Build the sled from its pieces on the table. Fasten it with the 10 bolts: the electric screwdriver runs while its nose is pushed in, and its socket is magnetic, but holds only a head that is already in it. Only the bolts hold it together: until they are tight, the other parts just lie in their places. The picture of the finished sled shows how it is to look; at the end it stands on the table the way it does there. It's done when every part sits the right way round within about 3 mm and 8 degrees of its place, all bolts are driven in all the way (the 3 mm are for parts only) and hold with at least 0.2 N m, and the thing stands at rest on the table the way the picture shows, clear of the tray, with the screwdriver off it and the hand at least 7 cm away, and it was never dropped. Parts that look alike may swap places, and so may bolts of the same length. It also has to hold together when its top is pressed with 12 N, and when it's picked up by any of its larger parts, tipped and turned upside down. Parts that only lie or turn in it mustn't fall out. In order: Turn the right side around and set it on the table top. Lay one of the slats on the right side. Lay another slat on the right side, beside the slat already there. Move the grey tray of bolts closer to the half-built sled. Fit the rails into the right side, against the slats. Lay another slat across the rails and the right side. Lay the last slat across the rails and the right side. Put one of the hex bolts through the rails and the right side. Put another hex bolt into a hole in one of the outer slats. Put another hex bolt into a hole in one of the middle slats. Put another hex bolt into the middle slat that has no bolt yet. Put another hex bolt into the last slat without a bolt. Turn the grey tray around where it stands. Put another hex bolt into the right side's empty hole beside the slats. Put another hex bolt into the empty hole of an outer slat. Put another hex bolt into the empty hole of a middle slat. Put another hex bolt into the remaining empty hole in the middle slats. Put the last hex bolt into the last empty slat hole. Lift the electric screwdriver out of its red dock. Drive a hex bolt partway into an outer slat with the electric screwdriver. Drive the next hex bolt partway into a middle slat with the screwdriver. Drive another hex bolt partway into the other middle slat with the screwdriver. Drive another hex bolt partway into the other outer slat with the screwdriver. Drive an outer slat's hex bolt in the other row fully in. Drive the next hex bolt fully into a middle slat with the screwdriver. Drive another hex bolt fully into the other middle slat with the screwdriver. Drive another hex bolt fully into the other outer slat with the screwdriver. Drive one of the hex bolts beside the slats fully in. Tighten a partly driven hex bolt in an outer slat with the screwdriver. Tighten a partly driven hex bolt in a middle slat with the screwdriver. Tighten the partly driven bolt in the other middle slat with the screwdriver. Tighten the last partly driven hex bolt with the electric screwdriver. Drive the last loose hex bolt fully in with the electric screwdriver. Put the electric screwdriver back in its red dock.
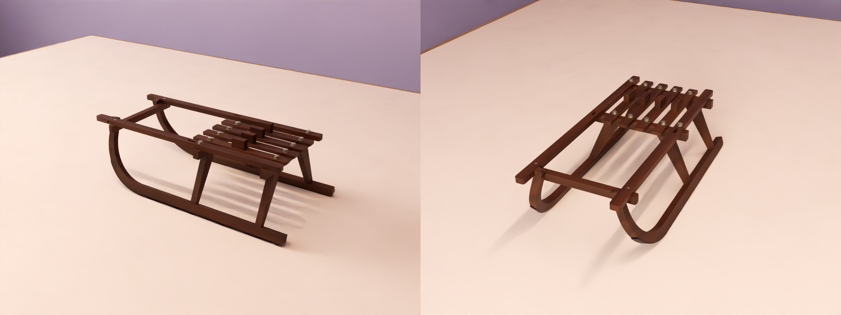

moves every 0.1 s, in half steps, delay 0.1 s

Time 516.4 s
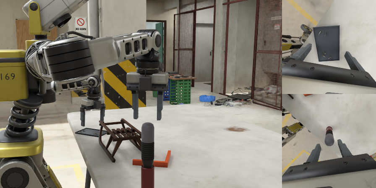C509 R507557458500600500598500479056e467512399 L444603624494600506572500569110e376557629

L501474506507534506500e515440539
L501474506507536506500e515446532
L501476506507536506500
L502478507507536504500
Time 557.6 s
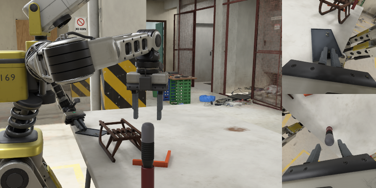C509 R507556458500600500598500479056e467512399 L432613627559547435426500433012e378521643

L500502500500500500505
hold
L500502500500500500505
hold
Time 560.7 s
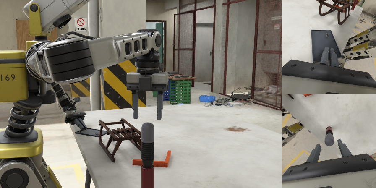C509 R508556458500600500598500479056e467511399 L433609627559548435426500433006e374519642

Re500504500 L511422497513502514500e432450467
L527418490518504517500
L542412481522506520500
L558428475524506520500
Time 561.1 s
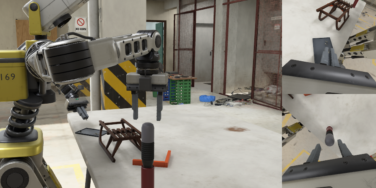C509 R507556458500600500598500479056e467512399 L437594626553560440425500434006e363511636

L570454466524506520500
L578470460524506520500
L581478456524504520500
L578484451526504521500
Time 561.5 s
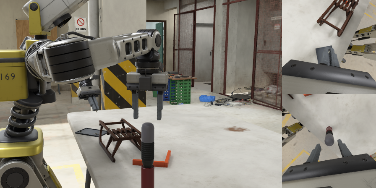C509 R508556458500600500598500479056e467512399 L452584618539578451422500438006e366506638

L575488446528504519500
L572488444530504520500
L566488440530504520500
L560486432530502520500
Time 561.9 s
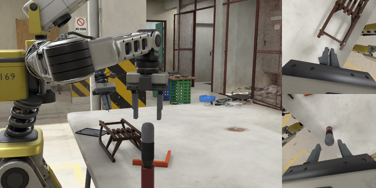C509 R507556458500600500598500479056e467512399 L468581605523592467419500441006e384518645

L553484427530502520500
L544484420530504520500
L534484414528506519500e661522457
L520486410528506519500
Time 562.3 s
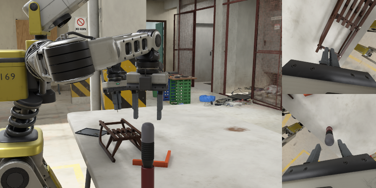C509 R507556458500600500598500479056e467512399 L479578588508599488417500444006e417533643

L508488409529504517500e639486431
L498494407527504517500e624462424
L490502409525506516500e609446418
L481520417521504514500e590448417
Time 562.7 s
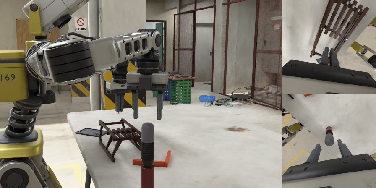C509 R508556458500600500598500479056e467512399 L481576568495599510415501447006e448530629

Re500500500 L479536433518504511500e568460424
L485544459512502509500
L492544482509502506500
L495540495
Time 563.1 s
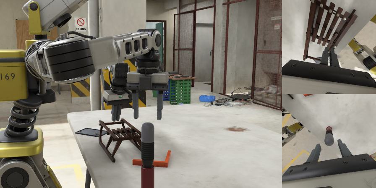C509 R507556458500600500598500479056e467512399 L477585556486596524414501449006e465524611

L500526498
L500512500
hold
L500500500
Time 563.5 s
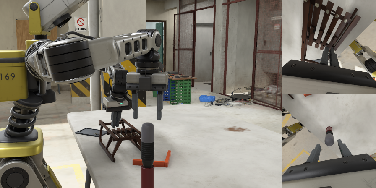C509 R507556458500600500598500479056e467512399 L477589556486596525414501450006e465526611

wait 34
L500502500502500500500
L500506500504500501500
L500506500504500501500
L500506500
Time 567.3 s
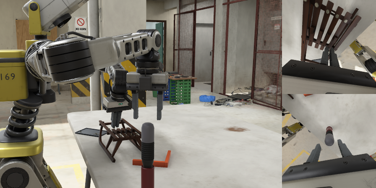C509 R507556458500600500598500479056e467512399 L477589556486596526414501450006e465526610

L500506500
hold
L500502500
L500504500
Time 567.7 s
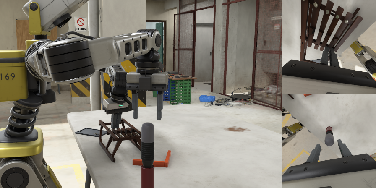C509 R507556458500600500598500479056e467512399 L477590556486595527414501450006e465526610

hold
L500502500
L500504498
L500504500498500501500
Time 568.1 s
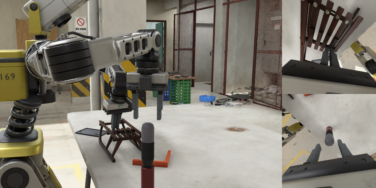C509 R507556458500600500598500479056e467512399 L477591556486595527414501450006e465527610

L500504500
L500504500
L500504500
L500504500
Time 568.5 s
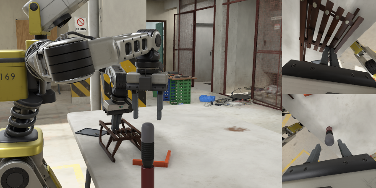C509 R507556458500600500598500479056e467512399 L477592556485596525413500450006e465527610

L500504500
hold
L500502500
hold
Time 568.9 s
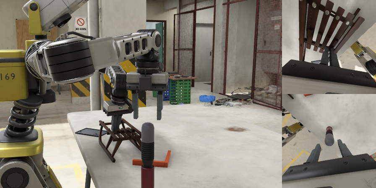C509 R507556458500600500598500479056e467512399 L477592556485596526413500450006e465528610

L500500500
hold
hold
hold
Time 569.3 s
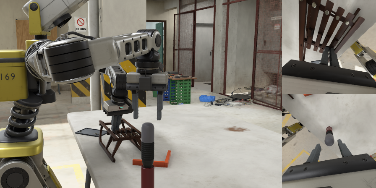C509 R507556458500600500598500479056e467512399 L477592556485596526413500450006e465528610

hold
hold
hold
hold
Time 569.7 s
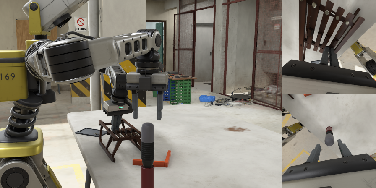C509 R507556458500600500598500479056e467512399 L477592556485596526413500450006e465528610

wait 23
L500500500500500500515
L500500500500500500505
hold
L498500500500500500496
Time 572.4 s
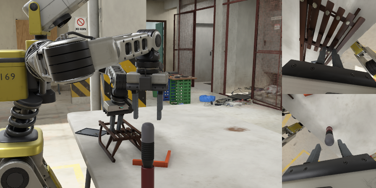C509 R508556458500600500598500479056e467512399 L477592556485596526414500450019e465528610

L500500500
hold
L500500500500500500496
hold
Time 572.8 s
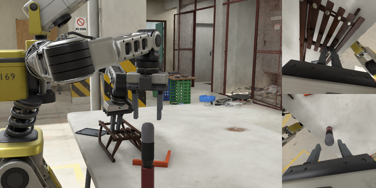C509 R507556458500600500598500479056e467512399 L477592556485596526414500450015e465528610

hold
hold
hold
hold
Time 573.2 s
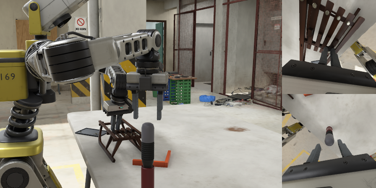C509 R507556458500600500598500479056e467512399 L477592556485596526413500450011e465528610

hold
hold
hold
hold
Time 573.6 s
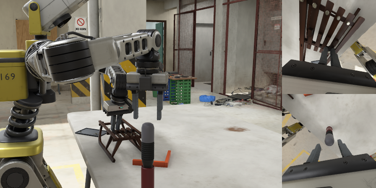C509 R507556458500600500598500479056e467512399 L477592556485596526413500450011e465528610

hold
hold
hold
hold
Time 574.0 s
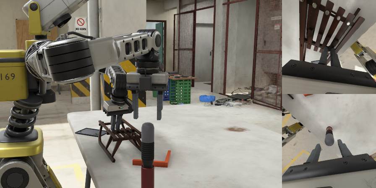C509 R507556458500600500598500479056e467512399 L477592556485596526414500450011e465528610

hold
hold
hold
hold
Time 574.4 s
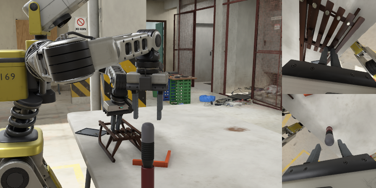C509 R507556458500600500598500479056e467512399 L477592556485596526414500450011e465528610

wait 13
L500498500
L500484500
L500464502498500500500
L491444512491502494500
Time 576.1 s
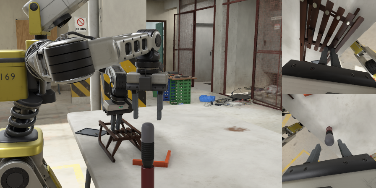C509 R508556458500600500598500479056e467512399 L477591556485596526413500450011e465527610

L479436526482504489500
L465452549476504488500
L452476569474506487500
L446494577472506487500
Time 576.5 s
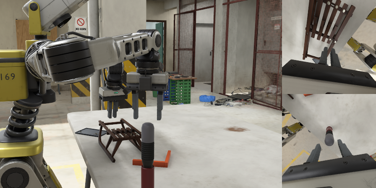C509 R508556458500600500598500479056e467512399 L471579564494599512412500452011e450521629

L446504575470506486506
L447510571470506486500
L450512568470508486500
L452512569468508486500
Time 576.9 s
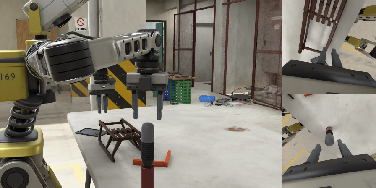C509 R507556458500600500598500479056e467512399 L461579578504600492410500456017e422522644

L452510570468506488500
L451510572468506488500
L451510572468508488500
L449510574468508488500e390474454
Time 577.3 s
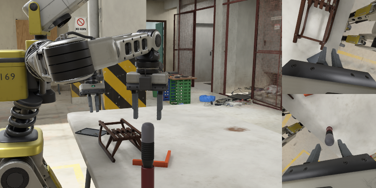C509 R507556458500600500598500479056e467512399 L450582593513594467408499461017e380517644

Re500500500 L449510574468508486500
L447514573466508486500e446492468
L447520573466508487500
L453536567467508490500
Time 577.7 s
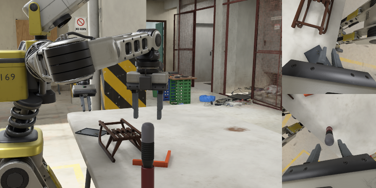C509 R508556458500600500598500479056e467512399 L439584610520581444406500466017e361511635

L461554558469508490500
L473566541475508492500
L484570525481506493500
L491562510487504495500
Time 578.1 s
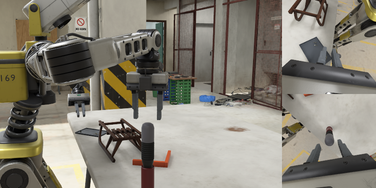C509 R507556458500600500598500479056e467513399 L430595622522564426404500471017e366515638

L497550503492502498500
L498540501496502499500
L500530500e533506510
L500518500
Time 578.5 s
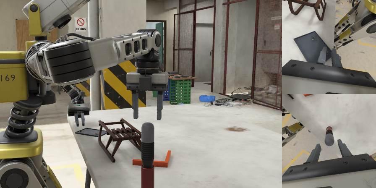C509 R508556458500600500598500479056e467512399 L429607624522557421404500473017e379520644

hold
hold
hold
hold
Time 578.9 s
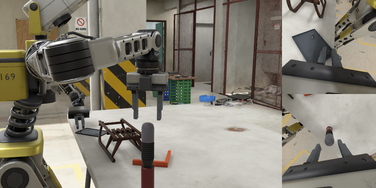C509 R507557458500600500598500479056e467512399 L429609624522557421404500473017e380520644

hold
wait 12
L500502500500500500496
L500508500
L502510500500502500500
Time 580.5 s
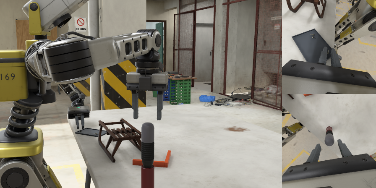C509 R507556458500600500598500479056e467512399 L429609624522557421404500473013e380520644

L502510500
L500510500
L500510498
L500508498500500500503
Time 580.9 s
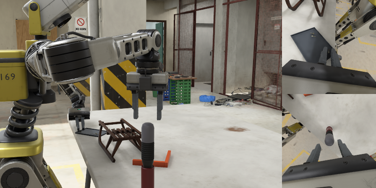C509 R507556458500600500598500479056e467512399 L429612624521557421403500474013e383521645

L500506498
L500506498500500500495
L500504498
L500498500
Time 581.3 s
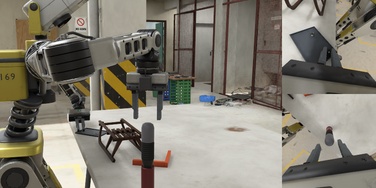C509 R507556458500600500598500479056e467512399 L429613623521557421403500474011e383521645

hold
hold
L500500500
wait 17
L500502500
hold
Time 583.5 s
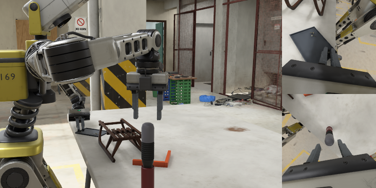C509 R507556458500600500598500479056e467512399 L429612623521557421403500474011e383521645

L500502500
L500502500
L500504498
hold
L500500500
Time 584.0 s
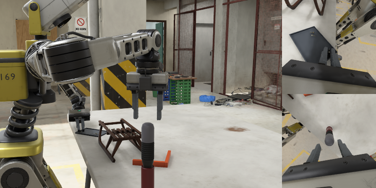C509 R507556458500600500598500479056e467512399 L429613623521557421403500474011e384521645

hold
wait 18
L500500500500500500497
hold
L498502500
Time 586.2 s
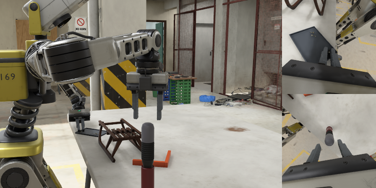C509 R507556458500600500598500479056e467512399 L429613623521557421403500474009e384521645

L498502500500500500497
hold
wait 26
L500500500
L500486500502498500500
